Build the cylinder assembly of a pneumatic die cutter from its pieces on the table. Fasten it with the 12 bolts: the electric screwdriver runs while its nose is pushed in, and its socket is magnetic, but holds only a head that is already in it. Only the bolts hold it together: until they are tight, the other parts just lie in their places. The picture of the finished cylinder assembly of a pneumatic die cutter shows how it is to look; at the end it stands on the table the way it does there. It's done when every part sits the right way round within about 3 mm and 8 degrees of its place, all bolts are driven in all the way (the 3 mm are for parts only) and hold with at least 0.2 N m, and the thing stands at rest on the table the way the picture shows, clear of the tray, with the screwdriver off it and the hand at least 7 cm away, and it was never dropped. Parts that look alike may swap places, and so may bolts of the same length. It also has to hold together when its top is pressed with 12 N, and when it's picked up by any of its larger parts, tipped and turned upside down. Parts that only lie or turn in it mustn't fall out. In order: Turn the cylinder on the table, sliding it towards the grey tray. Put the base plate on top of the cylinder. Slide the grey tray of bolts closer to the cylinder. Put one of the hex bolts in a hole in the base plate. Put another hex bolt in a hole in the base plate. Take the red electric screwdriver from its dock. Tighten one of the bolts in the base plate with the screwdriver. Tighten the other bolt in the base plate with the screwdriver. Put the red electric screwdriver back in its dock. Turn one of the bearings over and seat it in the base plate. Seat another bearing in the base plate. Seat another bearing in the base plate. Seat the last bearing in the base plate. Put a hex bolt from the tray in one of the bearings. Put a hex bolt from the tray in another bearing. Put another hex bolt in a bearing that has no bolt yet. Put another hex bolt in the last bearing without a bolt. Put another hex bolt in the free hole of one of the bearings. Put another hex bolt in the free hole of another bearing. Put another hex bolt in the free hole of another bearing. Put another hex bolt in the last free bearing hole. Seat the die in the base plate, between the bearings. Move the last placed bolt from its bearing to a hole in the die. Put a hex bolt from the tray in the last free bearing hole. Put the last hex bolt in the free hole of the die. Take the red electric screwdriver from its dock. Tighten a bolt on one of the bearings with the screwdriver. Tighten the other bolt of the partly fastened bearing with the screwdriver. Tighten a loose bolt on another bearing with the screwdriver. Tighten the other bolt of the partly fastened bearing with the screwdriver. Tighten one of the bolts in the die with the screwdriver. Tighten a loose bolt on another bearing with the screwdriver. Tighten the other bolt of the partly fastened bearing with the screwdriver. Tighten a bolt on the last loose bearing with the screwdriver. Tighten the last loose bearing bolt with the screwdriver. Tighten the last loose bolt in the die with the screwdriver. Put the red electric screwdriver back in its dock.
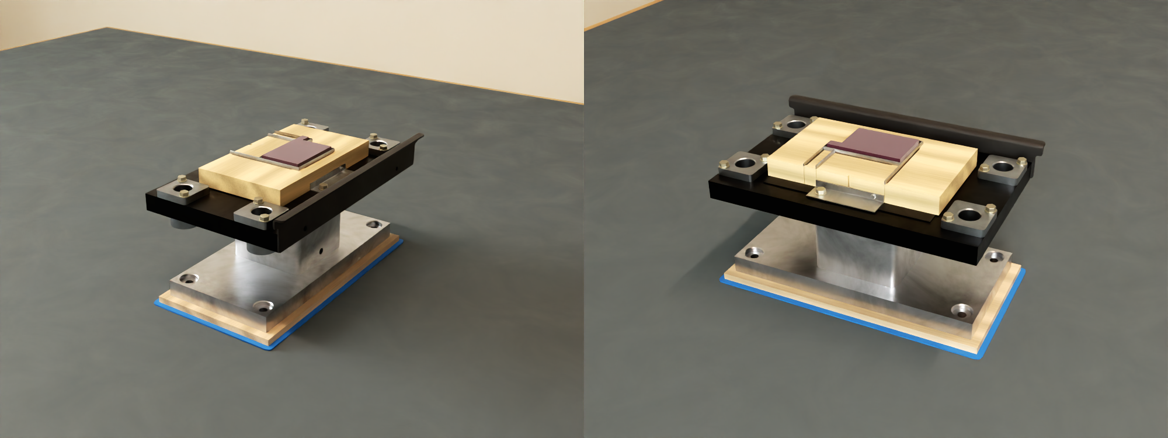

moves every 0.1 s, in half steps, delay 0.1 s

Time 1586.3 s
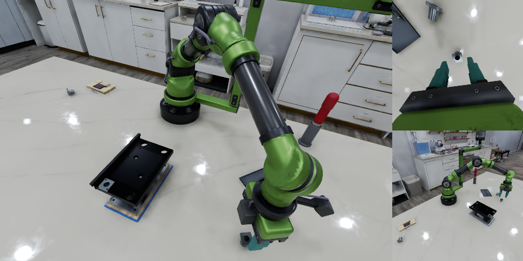C542 R538610289500600500512500401045e512525358

hold
R500500500
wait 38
R500500500500500500489
R500514500
R500534502
R498542502
R498536502
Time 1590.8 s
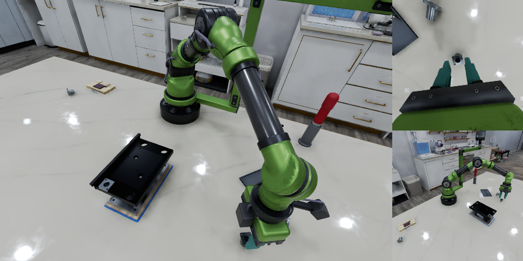C542 R538615290500600500512500401034e513527357

R498524500
R500514500
R502506498
hold
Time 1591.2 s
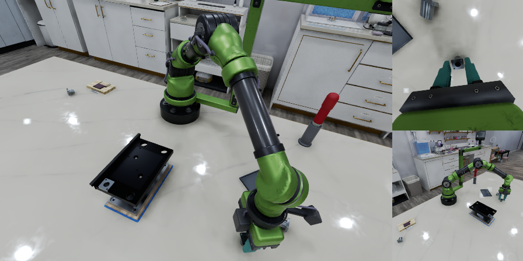C542 R538620290500600500511500401034e513529355

R500500500
R500500500500500500465
R500500500
hold
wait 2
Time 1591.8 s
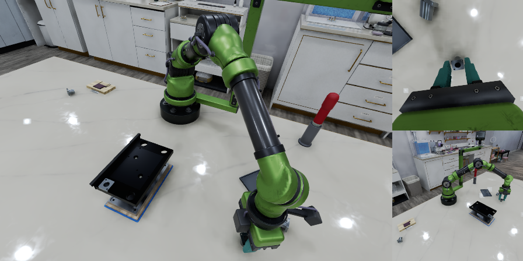C542 R538620290500600500511500401027e513529355

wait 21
R500498500
R498482502
R493458503498502500500
R475444518498506498500
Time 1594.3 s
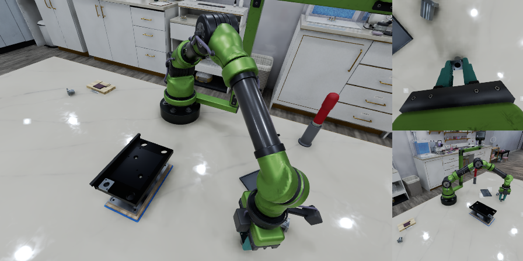C542 R538619290500600500511500401026e513528356

R455438539501510496500e460436542
R442442553501512496500
R435448560501514496500
R429456561501514496500
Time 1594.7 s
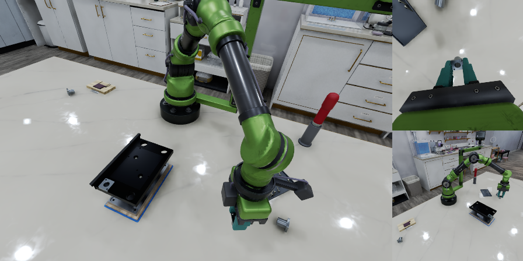C542 R529606297502600499505499400026e506515365

R424462562501514496500
R422466562501516496500
R425468560501516496500
R425472560503514496500
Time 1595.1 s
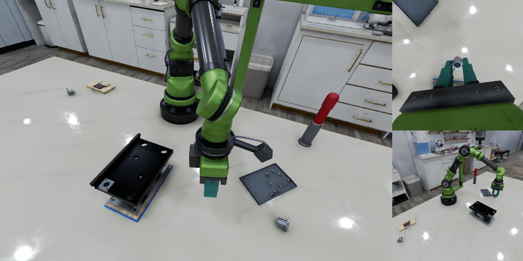C542 R513597310506600498494498400026e497503379

R423476560501514496500
R421480559501516496500
R421484559501516496500
R420488561501516494500
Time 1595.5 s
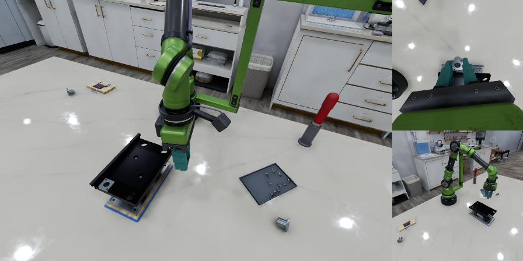C542 R497592323509600497482498402026e492497393

R420494563501516494500
R420500565501516496500
R424506566501516496500
R435514558501512496500
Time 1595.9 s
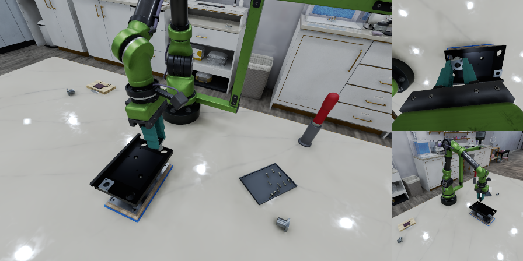C542 R479590337513599495470499404026e489494405

R449522546500510498500
R469526527
R486526512500502500500
R497520504
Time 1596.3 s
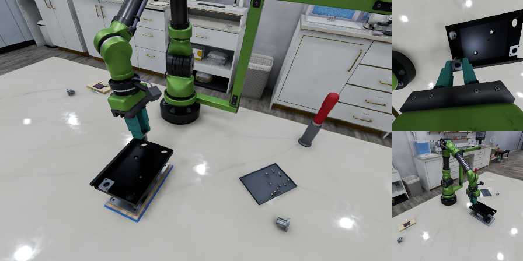C542 R468595347514599494463500407026e488494409

R500510500
R500504500
R500502502
hold
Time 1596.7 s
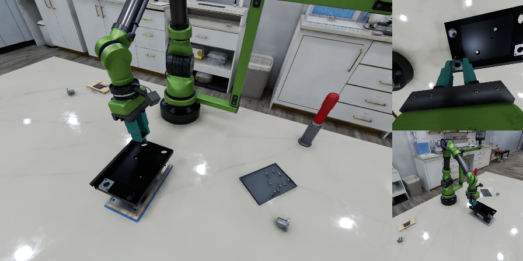C542 R468597348514599494463500407026e487494407

hold
R500500500
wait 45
R500502500
R500506500502500498500
R502508500
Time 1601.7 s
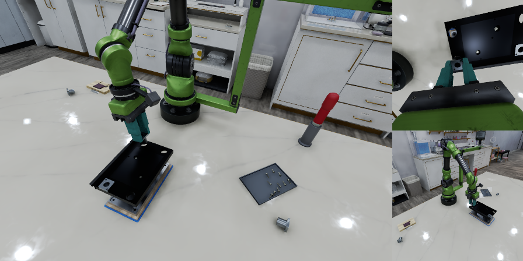C542 R468598348514599494463500407026e487494407

R502506500
R500504500
R498502500502500502500
R498500502503500505500
